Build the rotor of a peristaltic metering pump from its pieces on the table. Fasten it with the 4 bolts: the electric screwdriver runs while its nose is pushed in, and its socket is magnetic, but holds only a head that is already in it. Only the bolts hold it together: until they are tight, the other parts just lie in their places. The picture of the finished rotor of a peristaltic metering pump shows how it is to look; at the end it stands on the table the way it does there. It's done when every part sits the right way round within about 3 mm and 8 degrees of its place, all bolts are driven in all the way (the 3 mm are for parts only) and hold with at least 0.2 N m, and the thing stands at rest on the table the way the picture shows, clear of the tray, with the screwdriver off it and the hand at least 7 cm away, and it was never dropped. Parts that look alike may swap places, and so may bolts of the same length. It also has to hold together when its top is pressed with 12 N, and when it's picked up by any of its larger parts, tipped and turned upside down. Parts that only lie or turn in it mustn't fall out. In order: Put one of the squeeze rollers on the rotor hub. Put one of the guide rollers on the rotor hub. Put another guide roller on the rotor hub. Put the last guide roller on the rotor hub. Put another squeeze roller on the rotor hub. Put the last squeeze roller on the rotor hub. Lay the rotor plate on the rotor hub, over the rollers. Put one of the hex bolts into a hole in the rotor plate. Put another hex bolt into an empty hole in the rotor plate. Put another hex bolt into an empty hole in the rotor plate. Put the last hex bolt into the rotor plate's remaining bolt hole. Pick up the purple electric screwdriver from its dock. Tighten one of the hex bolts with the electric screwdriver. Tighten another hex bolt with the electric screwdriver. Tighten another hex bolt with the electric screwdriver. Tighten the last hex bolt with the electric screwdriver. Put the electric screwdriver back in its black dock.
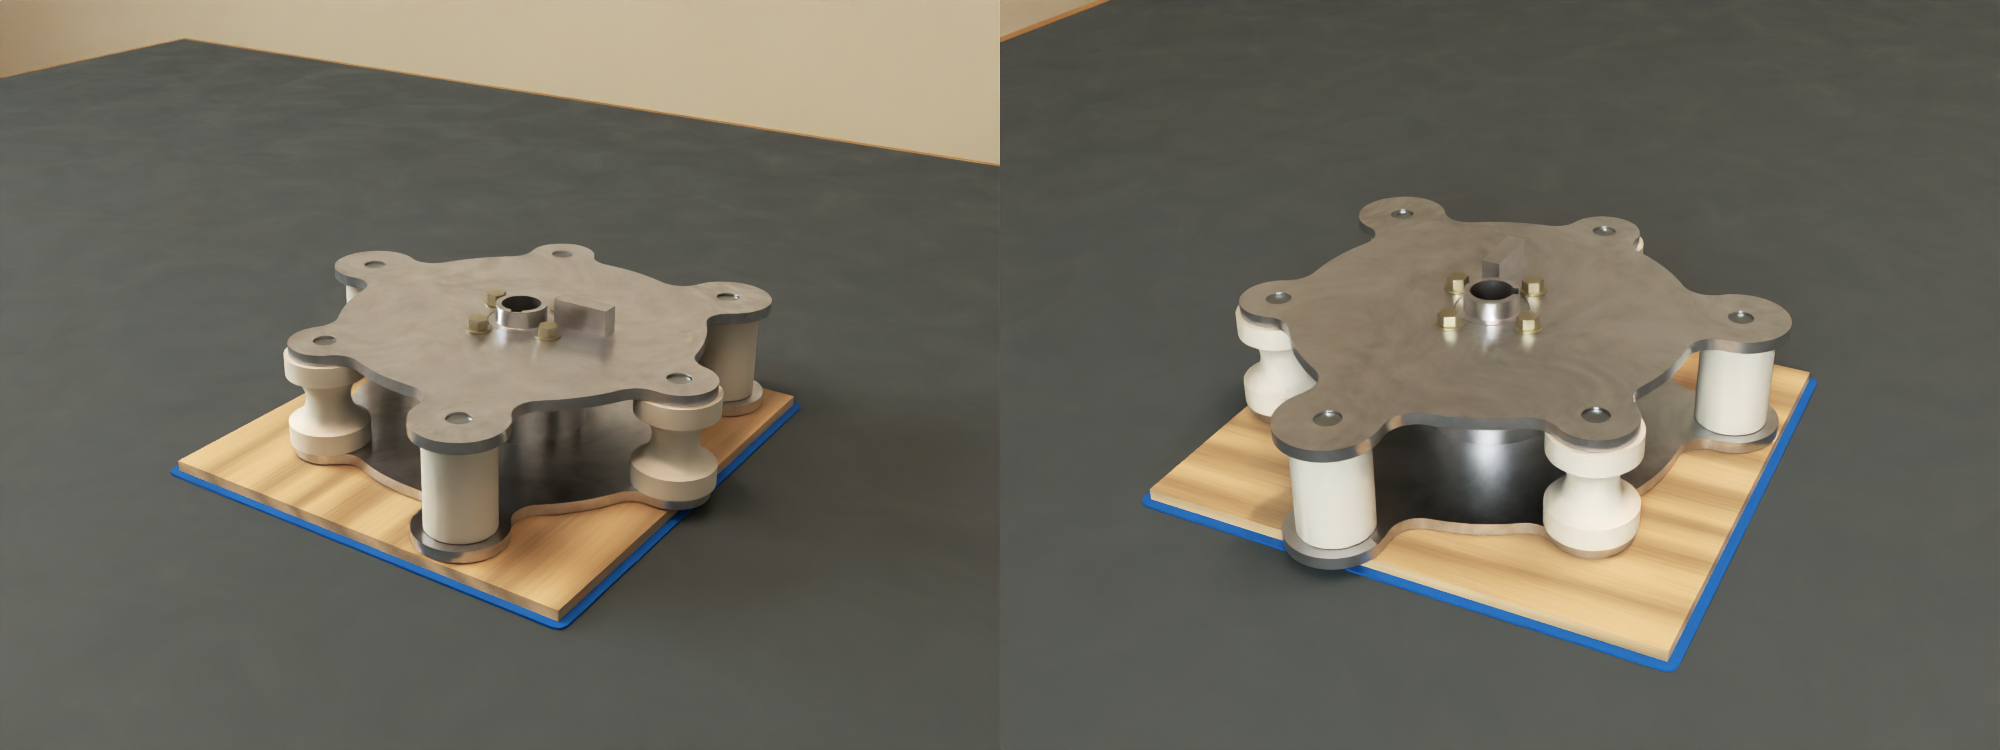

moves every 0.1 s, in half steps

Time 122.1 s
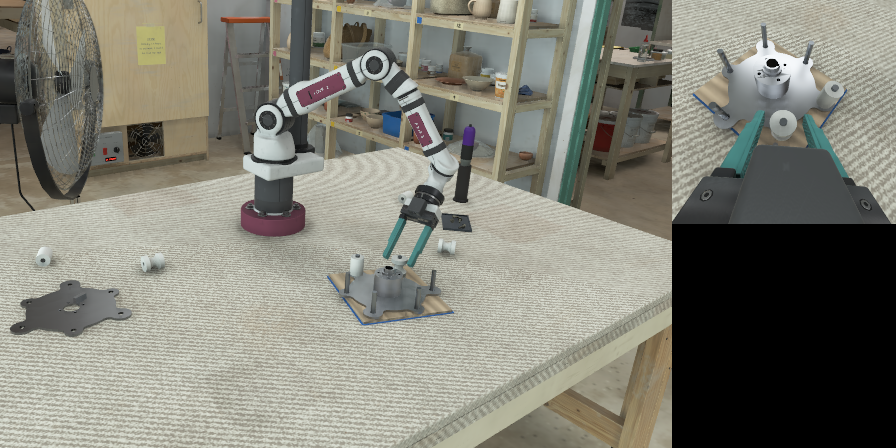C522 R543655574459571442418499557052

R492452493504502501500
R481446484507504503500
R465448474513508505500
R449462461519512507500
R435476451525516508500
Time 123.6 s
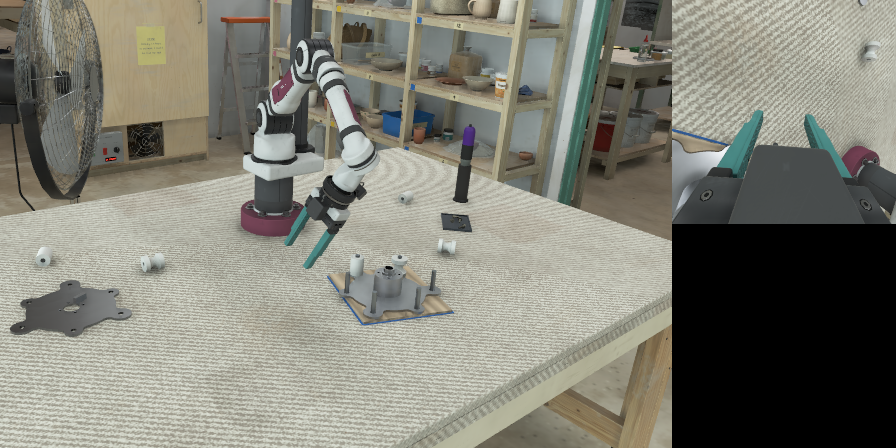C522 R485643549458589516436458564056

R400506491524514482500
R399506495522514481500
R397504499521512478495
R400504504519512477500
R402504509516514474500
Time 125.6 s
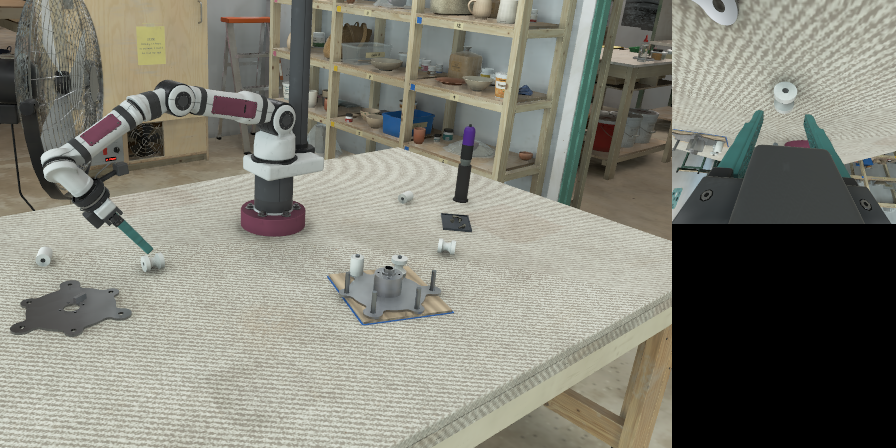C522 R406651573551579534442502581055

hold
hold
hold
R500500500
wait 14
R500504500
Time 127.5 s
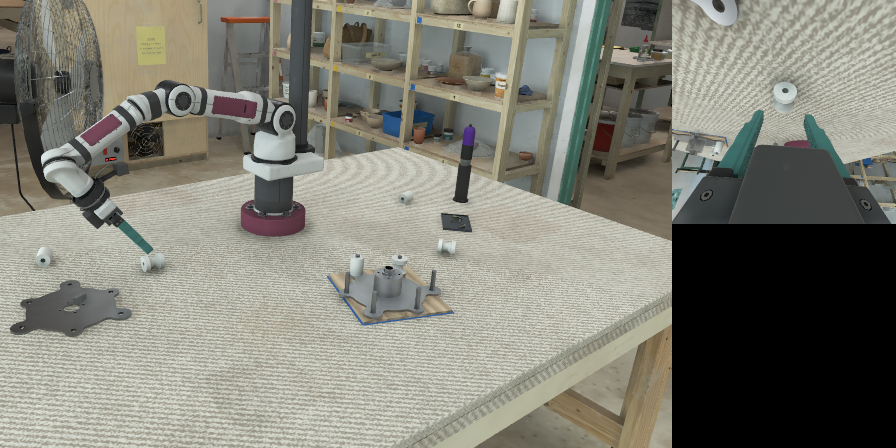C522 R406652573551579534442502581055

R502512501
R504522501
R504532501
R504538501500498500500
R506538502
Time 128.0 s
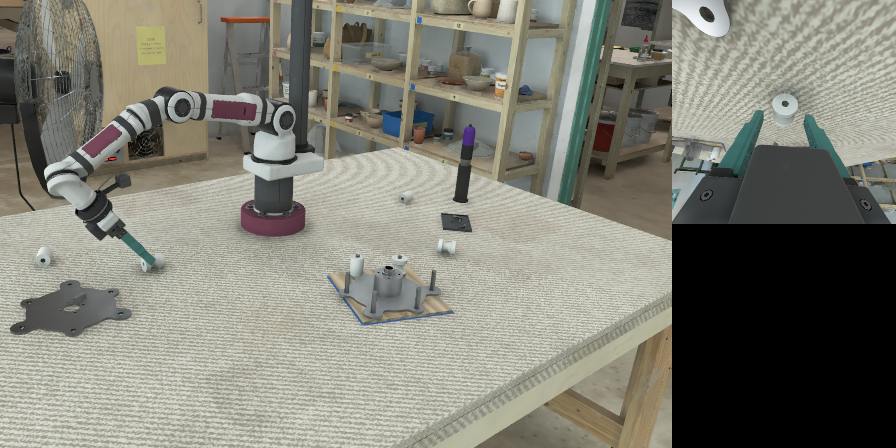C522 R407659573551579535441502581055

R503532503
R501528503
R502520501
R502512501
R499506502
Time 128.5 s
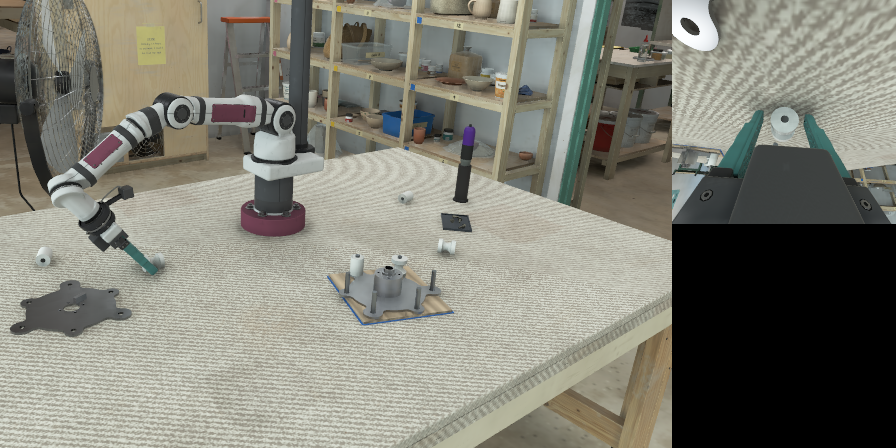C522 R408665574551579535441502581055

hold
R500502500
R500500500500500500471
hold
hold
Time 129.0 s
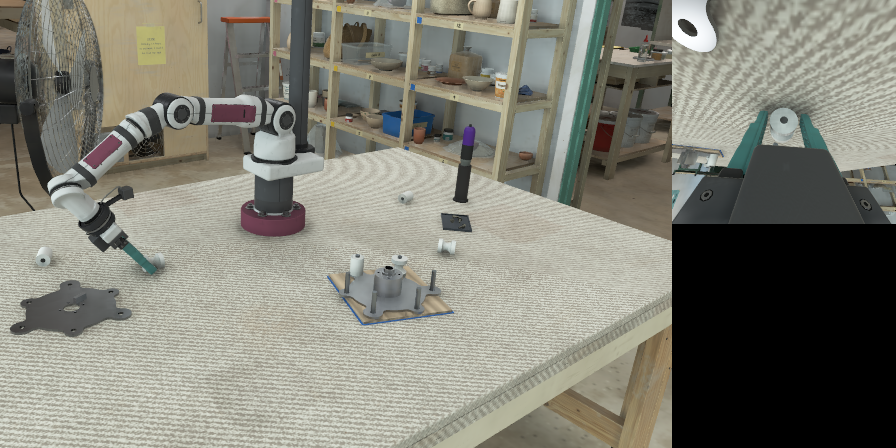C522 R408665574551579535441502581044

hold
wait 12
R500498500
R501490498
R503480497
R508470490502498505500
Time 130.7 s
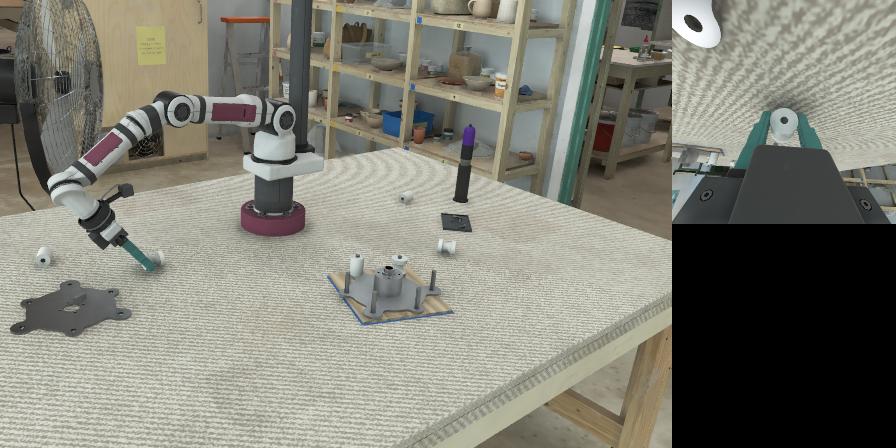C522 R408663574550579535441502581035

R517462479505494510500
R528460466506492517500
R540464453507490522500
R551470445505488526500
R560474440503486531500
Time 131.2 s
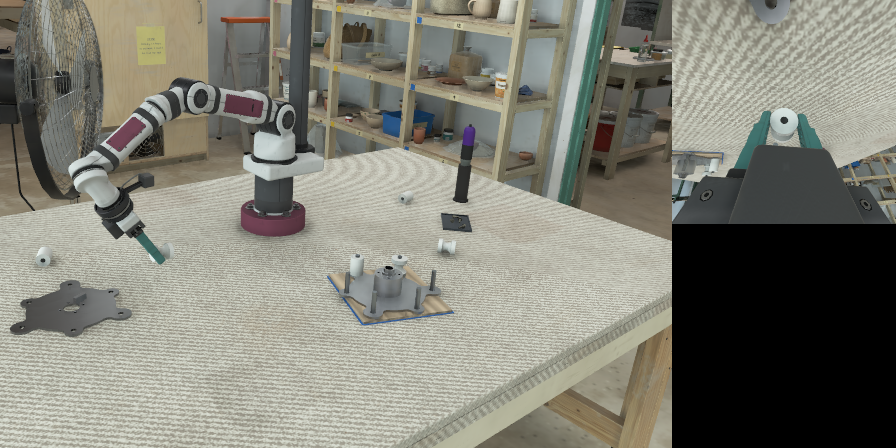C522 R416653564533584542436487576035

R564478439502486533500
R569482439500486532500
R573482438496486533500
R577482440493486534500
R582482444491486533500
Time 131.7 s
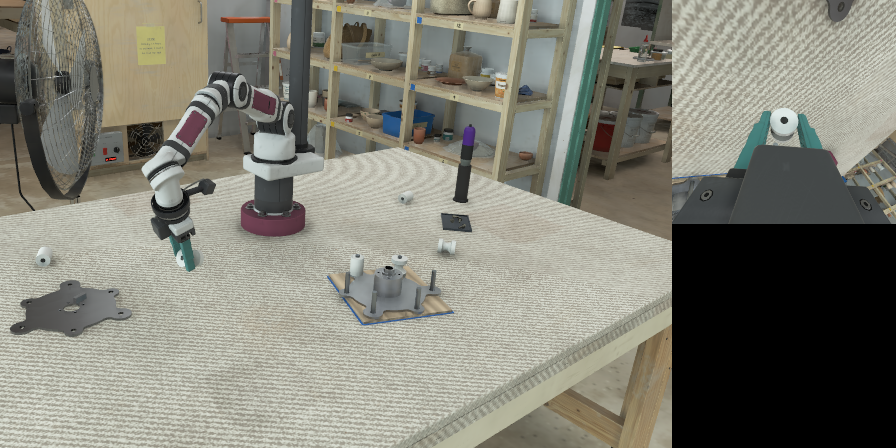C522 R434648548499590544434467567035

R584484449488486530500
R589486453485486528500
R592486456483488528500
R592484461481488527500
R595484466480486524500
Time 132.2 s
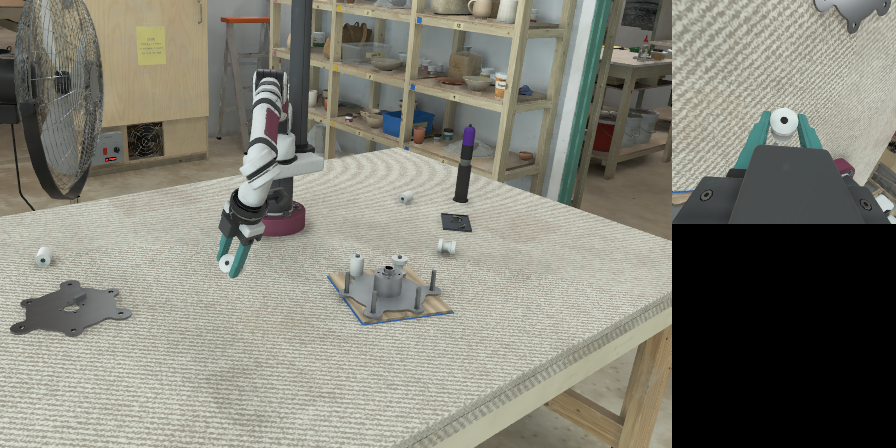C522 R454645536472591532436458564035

R598486469478486524500
R600488474475486520500
R600490479474486518500
R603490484472486517500
R603492488471486514500
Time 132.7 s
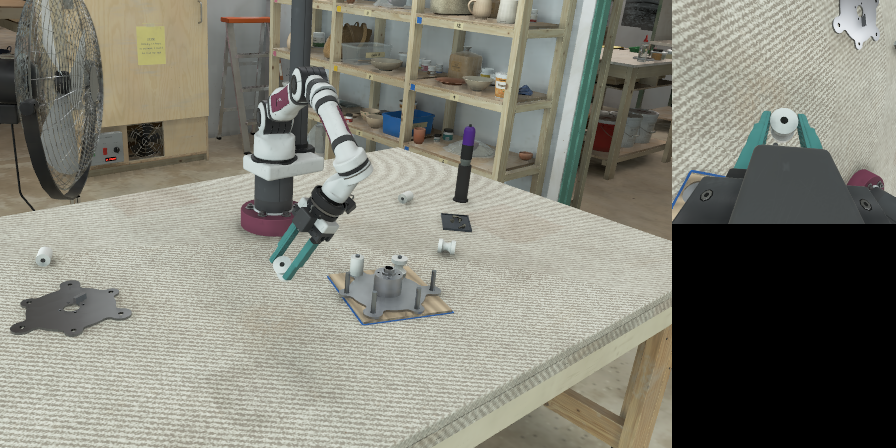C522 R483641528449586505437459566035

R606492492472486513500
R607492496470486510500
R604494502469486507500
R604494508468484505500
R605494513469484503500
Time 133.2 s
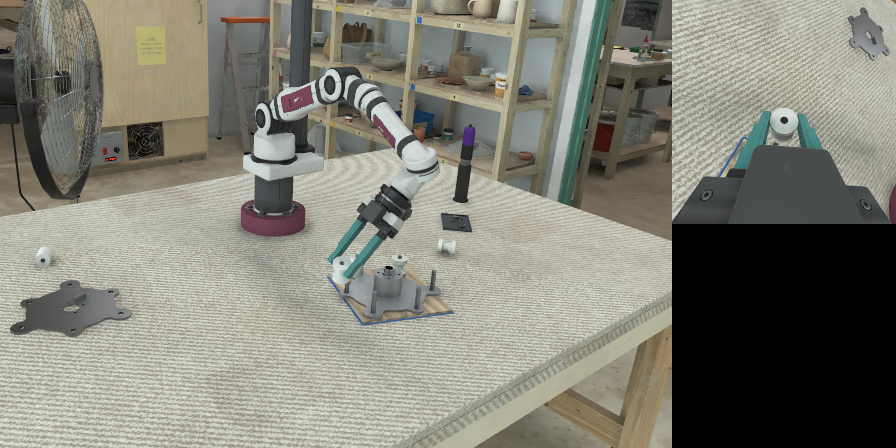C522 R511639527443578474432472567035

R605494517470484501500
R603498521470484499500
R603500527469482497500
R596504529472484495500
R580508527476486495500
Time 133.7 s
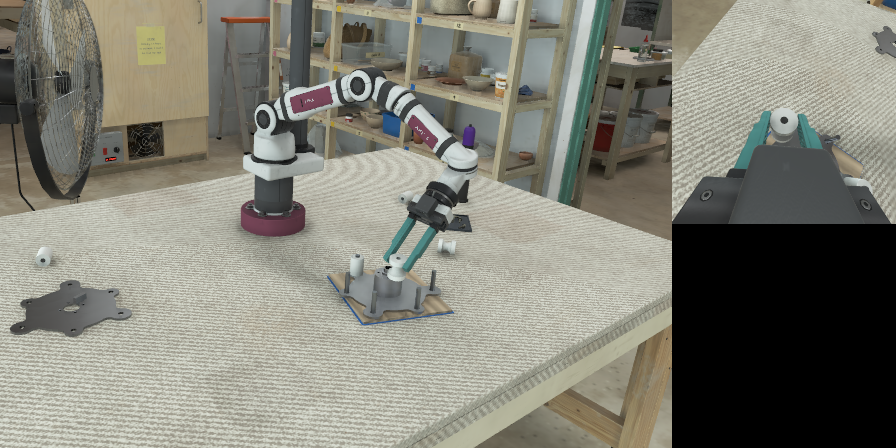C522 R538638533449567446422490562035

R562514522480488497500
R544518515486492497500
R524520509494496498500
R511518504
R504514501
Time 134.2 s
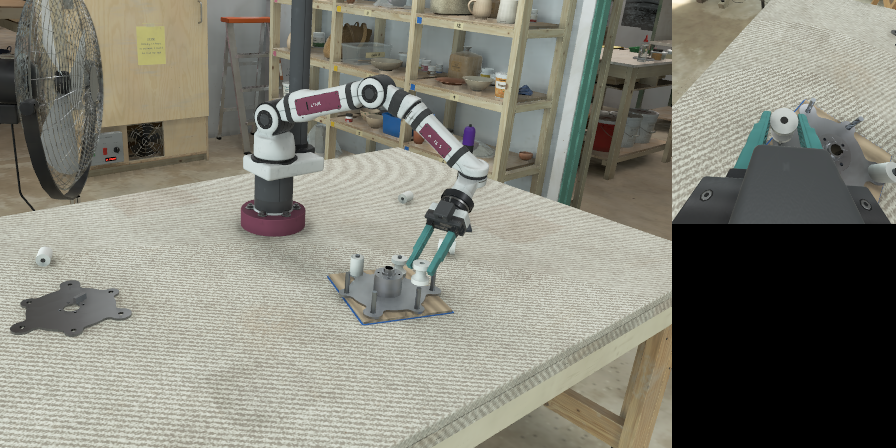C522 R549641536454562436418498558035

hold
hold
hold
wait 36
R498502499
R499508497
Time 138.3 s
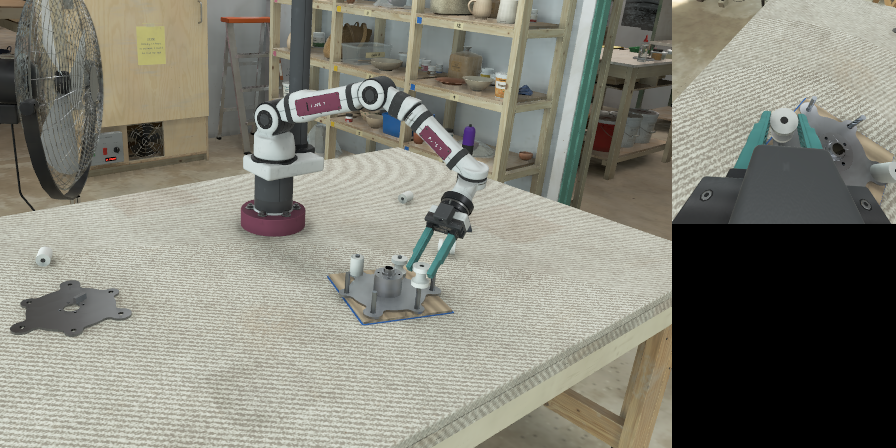C522 R549643536454562436418498558035

R499510497
R498510499498500499500
R500508500
R500506500
R500504500
hold
R499506502
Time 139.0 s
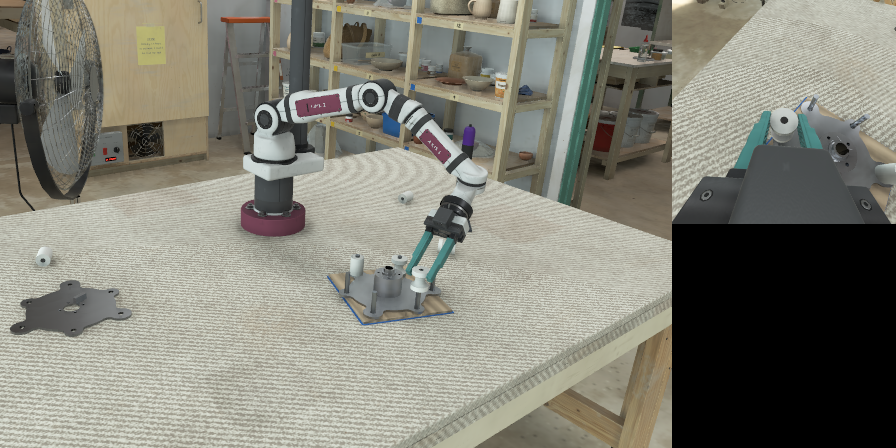C522 R549645536454561436418499558035

hold
R498508499
hold
R498510499
R500514500
R500518500
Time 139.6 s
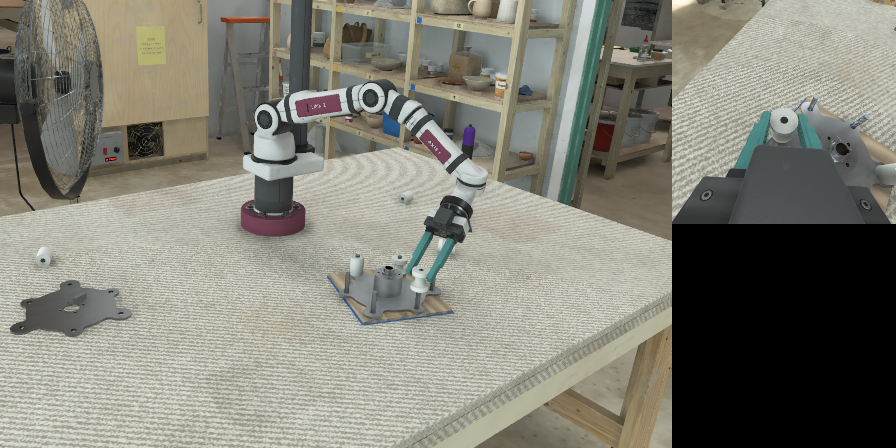C522 R549645536454561436418499558035

R499524502
R497526503
R499526502
R498526499
R498526499
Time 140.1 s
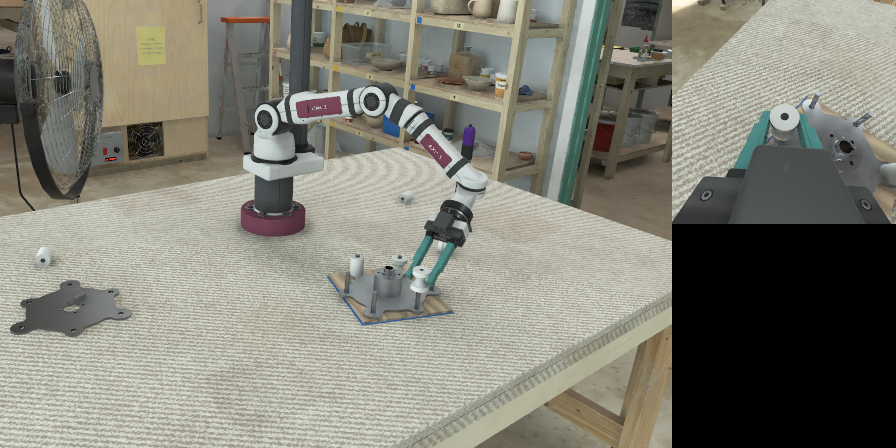C522 R549647536454560435418499558036

R499500502500500500500
R499494502502500501500
hold
hold
hold
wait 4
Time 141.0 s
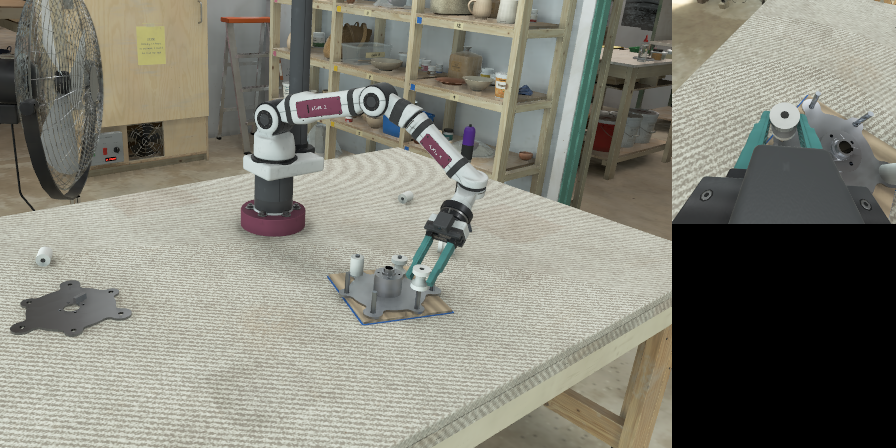C522 R549647536454561436418498558035

R497502501501500498500
R497504501
R500504500
R500504500
R500506500
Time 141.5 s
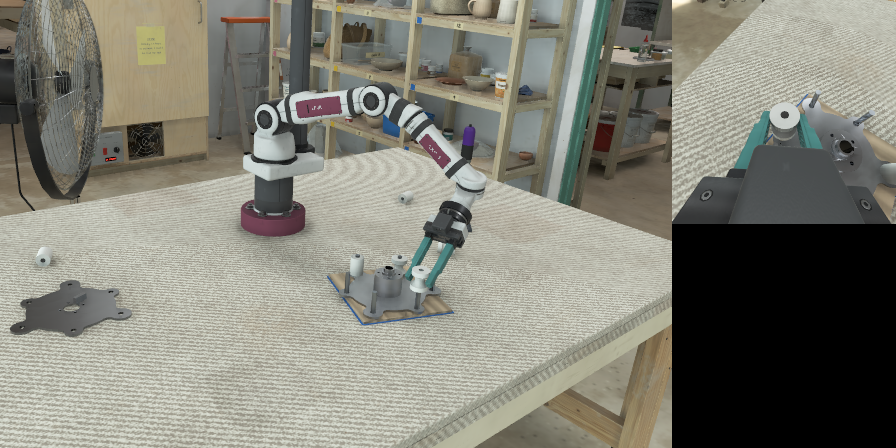C522 R549648536454561436418499558035

R500508500
R500506500502500501500
hold
R497502501
R497504501
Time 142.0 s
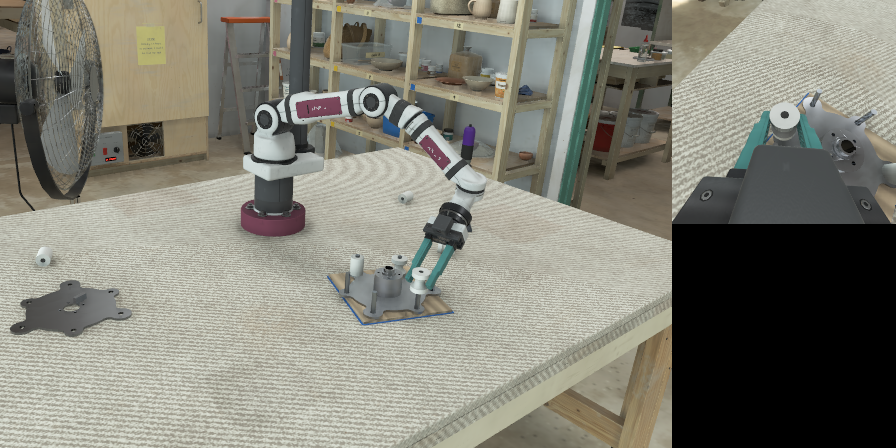C522 R549649536454562436418499557035

R499506502
hold
hold
R497502501
R497504501
hold
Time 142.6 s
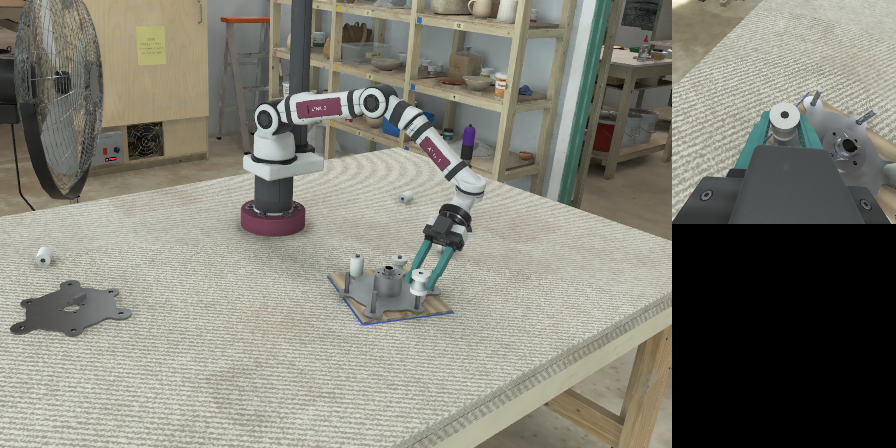C522 R549650536454561436418499557035

R497504501
R497504501
hold
R497504501
hold
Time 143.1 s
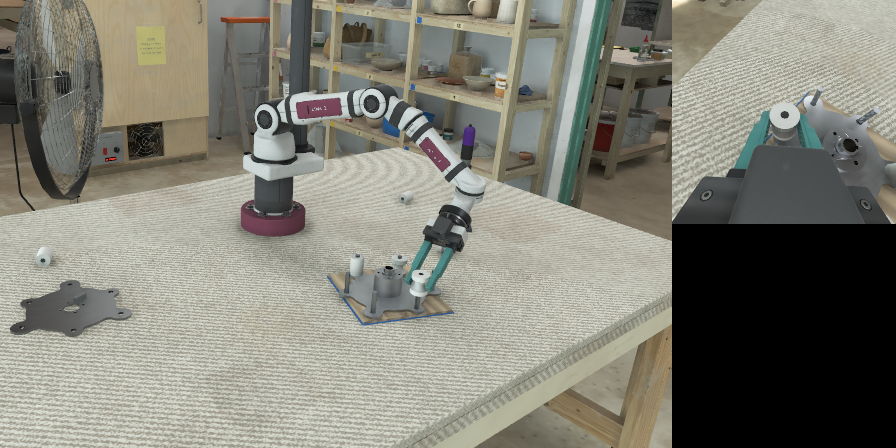C522 R549650536454561436418499557035

R497504501
R497504501
hold
R497504501
hold
R497506501
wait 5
R497506501
hold
R498508499
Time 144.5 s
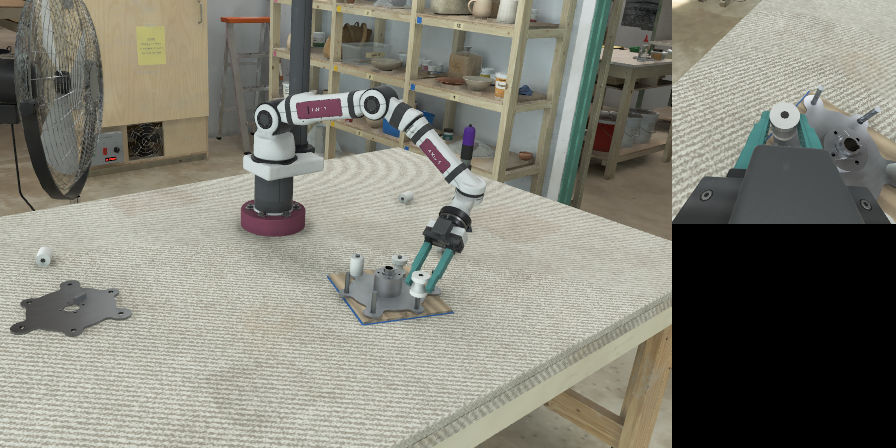C522 R549651536454561436418499557035

hold
R498506499500498500500
hold
hold
R498506499
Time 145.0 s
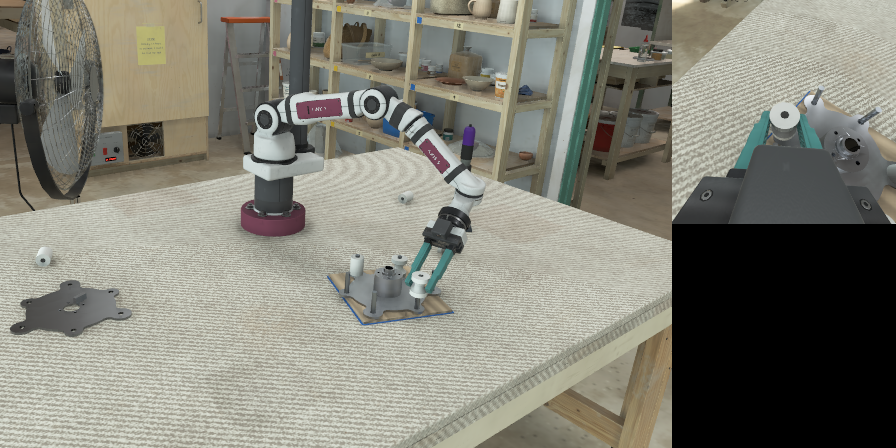C522 R549651536455561435418499557035

R498506499499500502500
R498508499
R498508499500500500500
R498508499
R498508499500500500500
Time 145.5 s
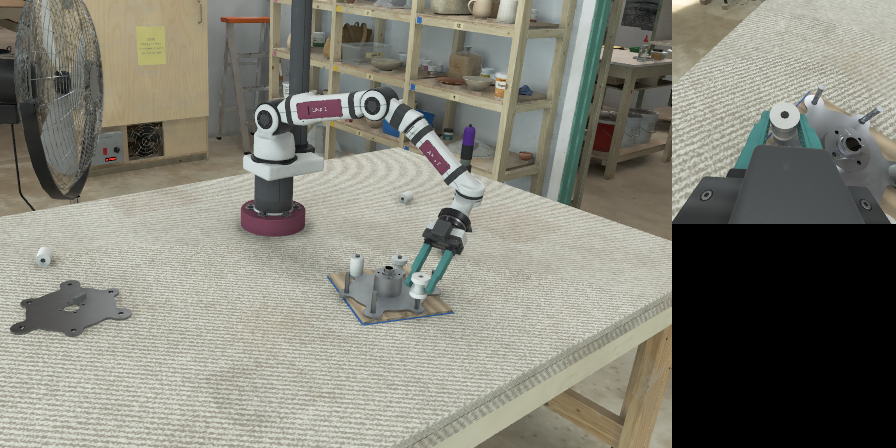C522 R549652536455560434418499557035

R498508499
R498508499500500500500
R498508499498500499500
R498508499
R498506499499500502500
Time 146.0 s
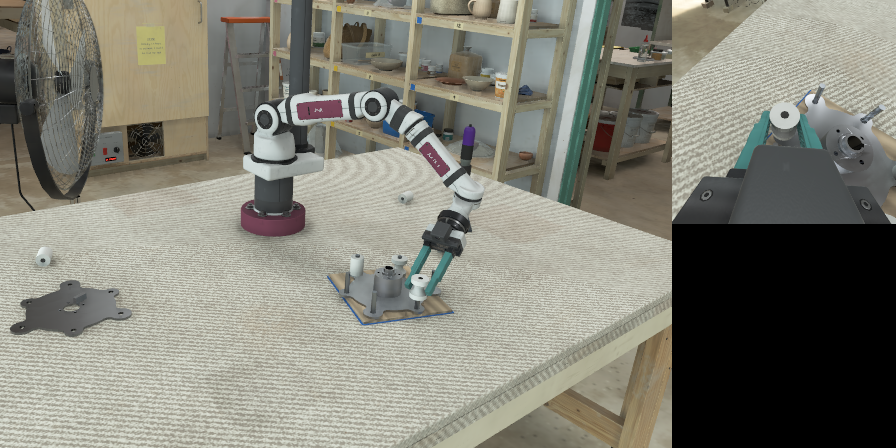C522 R549653536455559433417500556035

R498506499
hold
R498506499500500500500
R500506500
R501506498498500499500
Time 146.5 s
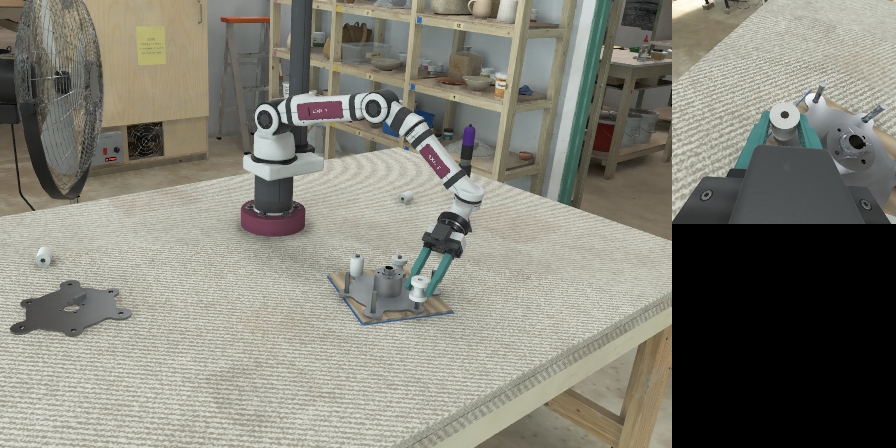C522 R549653536454558433417501556035

hold
R499504497
hold
R500504500
R500504500
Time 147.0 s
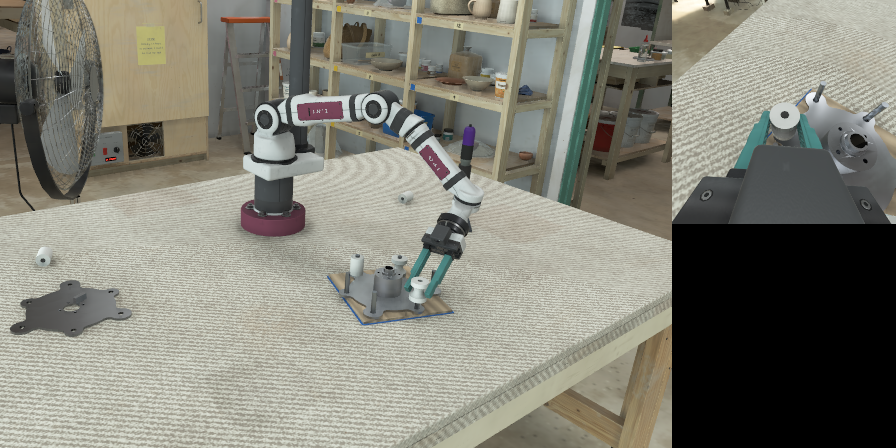C522 R549654536455558432417501556035

R498506499
hold
R500504500500502500500
R500504500
R500504500
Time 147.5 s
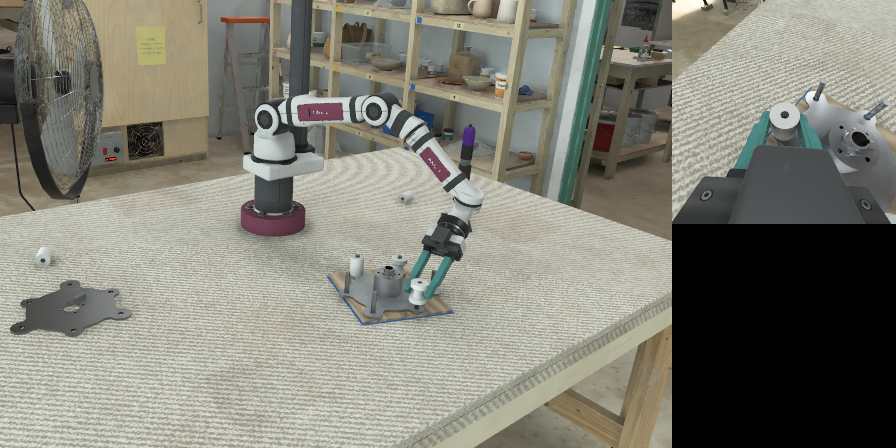C522 R549655536454558433418501557035

R500504500
R500504500
R500504500498500499500
R500504500
hold
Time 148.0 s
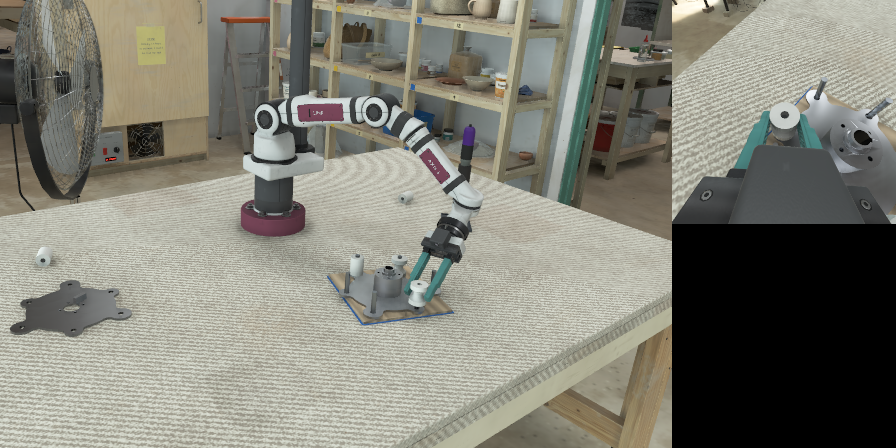C522 R549656536454557432418502557035

R500504500
R500506500
R500506500
R500506500
R500506500
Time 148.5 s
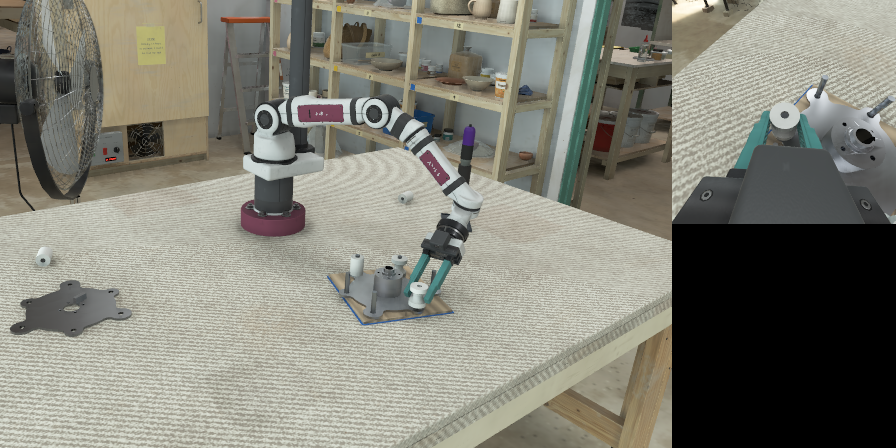C522 R549657536454557432418502557035

R500506500
hold
R500504500
R500504500
R500506500
hold
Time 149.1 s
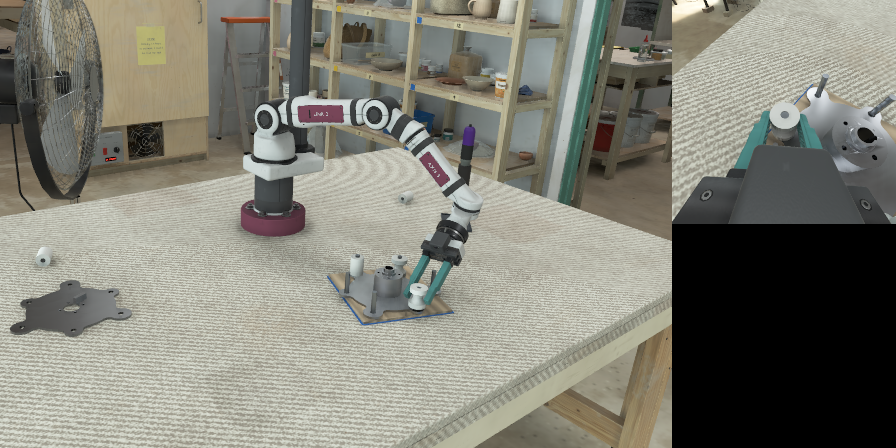C522 R549658536454557432418502557035

R498508499
hold
R498502499
R500504500
R500506500499500502500
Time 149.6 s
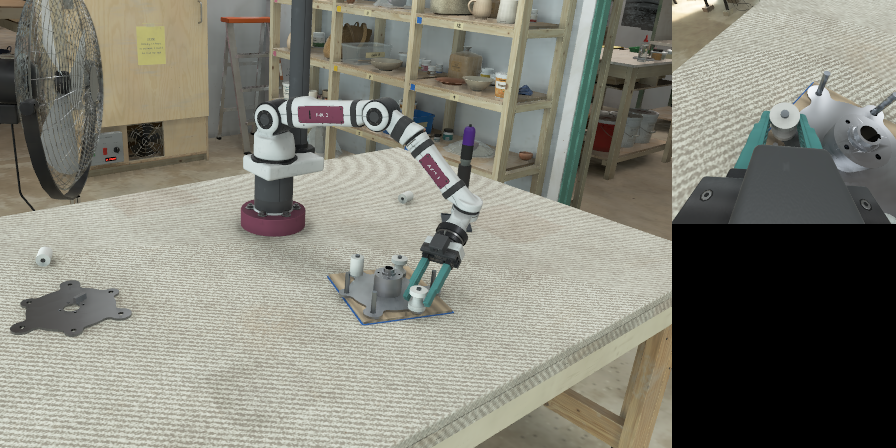C522 R549659536454557432418502557035

hold
R500504500500500500500
hold
R500506500
R500508500500500500500
hold
R498508499
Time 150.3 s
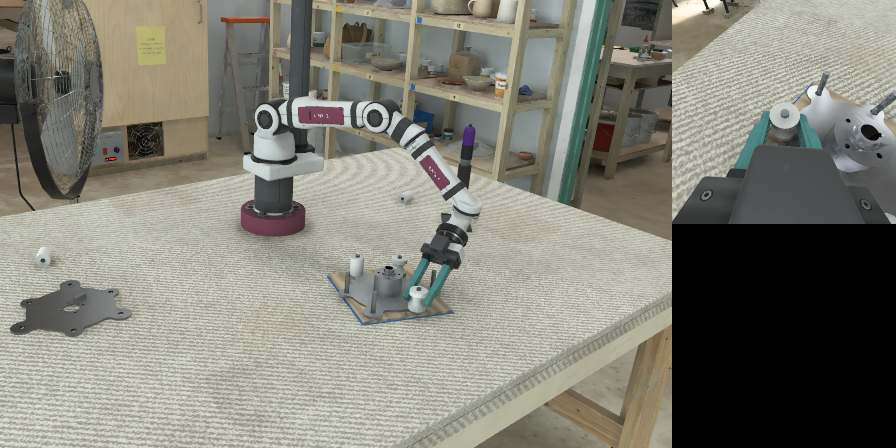C522 R549659536454556431418503557035

R498508499500500500500
R498506499
hold
hold
hold
R498504499
hold
hold
R498506499500500500500
R500500500
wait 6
R500500500500500500517
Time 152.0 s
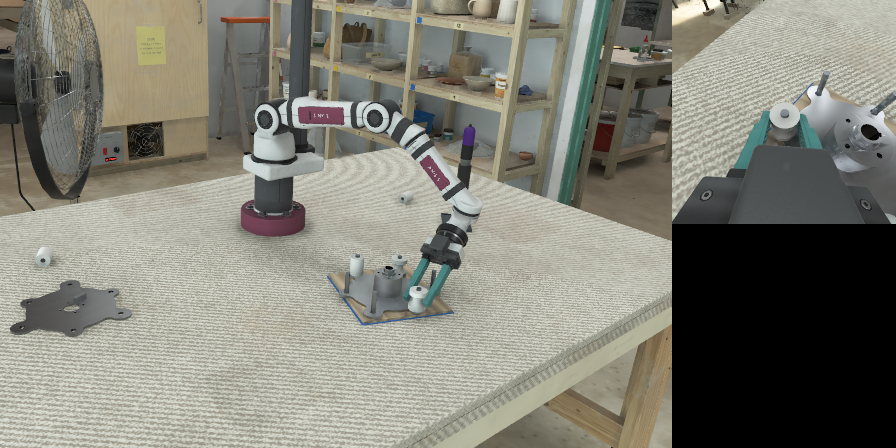C522 R549659536454556431418503557035

hold
hold
hold
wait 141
R500496500
R500486500
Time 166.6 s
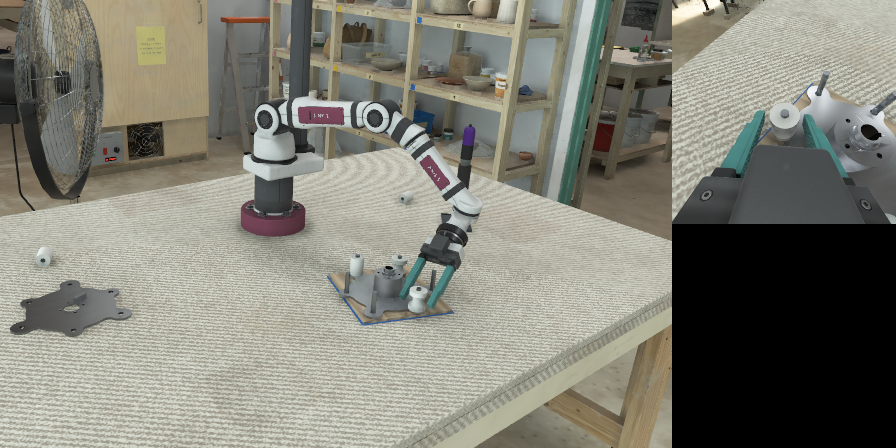C522 R549659536454556431418503557052

R500470500
R500454504503500499500
R499444513505502498500
R497438525510504495500
R495446541519504495500
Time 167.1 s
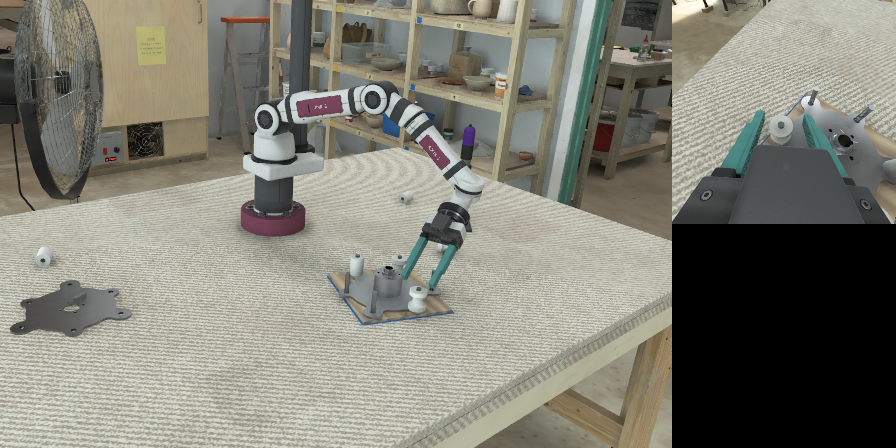C522 R548647538455560434419502558052

R494460560526506493500
R495476573531506493500
R495490580535506492500
R496496582538506491500
R499500585539504489500
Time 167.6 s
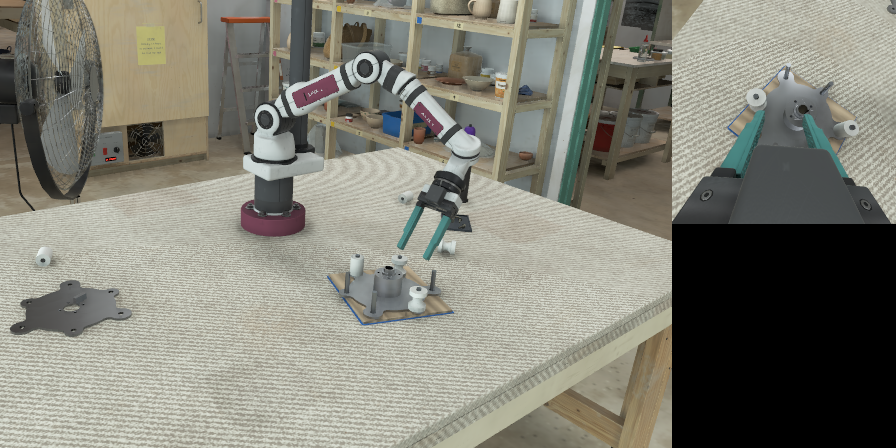C522 R547641557458578454420492560052

R502500589539504489504
R505500592539504489500
R509502593539504487500
R509504593539502487500
R509504593539502487497
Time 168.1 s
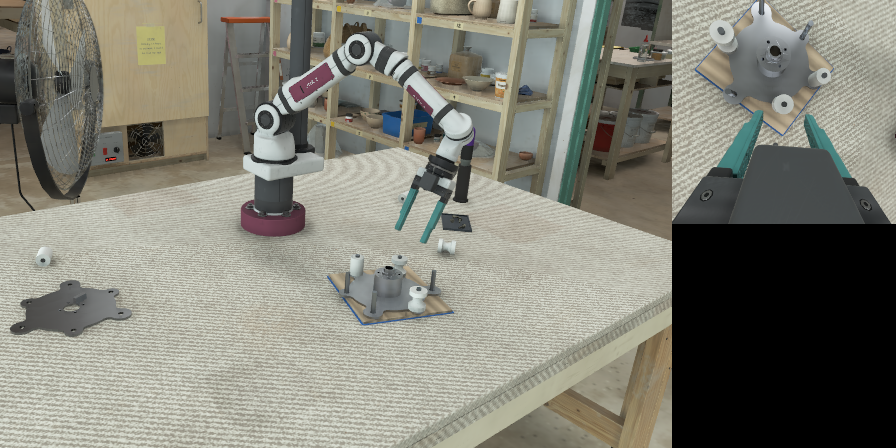C522 R549642582467593483420482557056

R512502597537502487500
R514500598537502487507
R514500596540502485500
R514498596540504485500
R514496596538504485500
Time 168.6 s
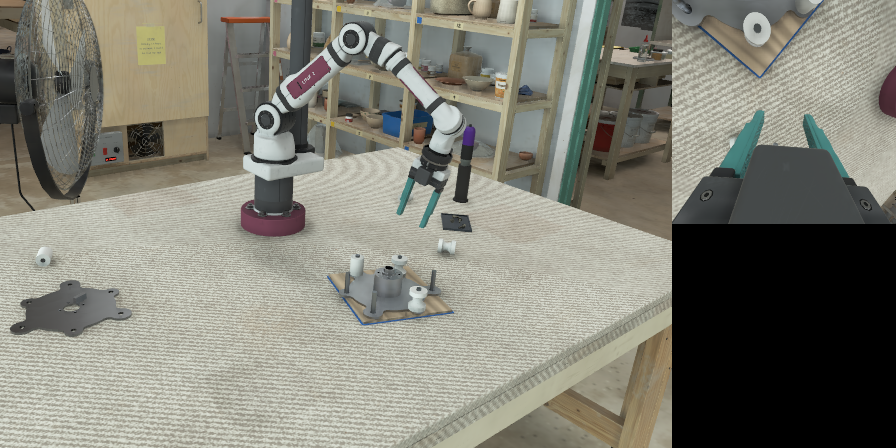C522 R553642607479597515418474551053

R514494596537504487500
R515494594537506487500
R518494591538508485500
R519492589536510484500
R521492585536510484500
